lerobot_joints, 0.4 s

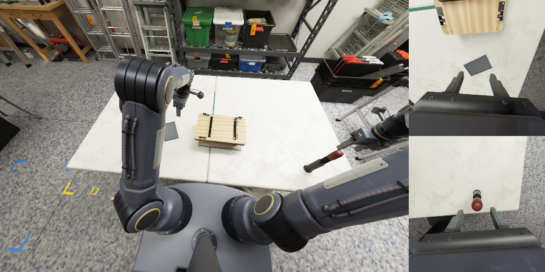R joints 35 19 -16 80 -7 64 -48, 360 -583 278, 5 -1 -100, 0 -100 1, 62. L joints -37 47 -40 84 -4 58 88, 538 181 242, 4 20 -98, -98 18 0, 60. Torso joints 560. Base. Camera 41 5 799, 52 5 -85, 10 -100 0
{"right_j1.pos": 34.6, "right_j2.pos": 19.3, "right_j3.pos": -16.2, "right_j4.pos": 80.2, "right_j5.pos": -6.7, "right_j6.pos": 64.1, "right_j7.pos": -47.7, "right_grip.pos": 56, "left_j1.pos": -36.7, "left_j2.pos": 46.7, "left_j3.pos": -40.3, "left_j4.pos": 83.8, "left_j5.pos": -4.2, "left_j6.pos": 58.4, "left_j7.pos": 87.8, "left_grip.pos": 55, "t1.pos": 559.6, "forward.pos": 0.0, "left.pos": 0.0, "turn_left.pos": 0.0}

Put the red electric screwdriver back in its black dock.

{"done": true}
